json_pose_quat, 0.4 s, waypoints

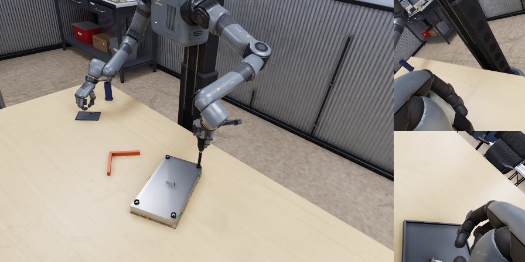R 499 -151 33, 2 2 -100, 95 32 3, 3, tips 17 33 107, 25 60 109, 6 44 75, -13 40 66. L 291 528 173, -3 -2 -100, 34 94 -3, 22, tips 17 -29 123, 25 -65 124, 6 -70 124, -14 -43 56. Base. Camera 923 1168 848, -55 -60 -57, -77 63 9
{"right": {"position": [0.499, -0.151, 0.033], "rotation": [0.004, 0.583, 0.813, 0.016], "gripper": 0.003, "thumb": [0.017, 0.033, 0.107], "index": [0.025, 0.060, 0.109], "middle": [0.006, 0.044, 0.075], "ring": [-0.013, 0.040, 0.066]}, "left": {"position": [0.291, 0.528, 0.173], "rotation": [0.013, -0.175, -0.985, 0.011], "gripper": 0.022, "thumb": [0.017, -0.029, 0.123], "index": [0.025, -0.065, 0.124], "middle": [0.006, -0.070, 0.124], "ring": [-0.014, -0.043, 0.056]}, "base": [0.000, 0.000, 0.000]}

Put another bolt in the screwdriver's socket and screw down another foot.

{"right": {"thumb": [0.017, 0.032, 0.107]}, "left": {"position": [0.292, 0.528, 0.168], "rotation": [0.013, -0.175, -0.984, 0.012], "gripper": 0.007, "thumb": [0.020, -0.062, 0.109], "index": [0.026, -0.054, 0.120], "middle": [0.005, -0.048, 0.114], "ring": [-0.013, -0.043, 0.057]}}
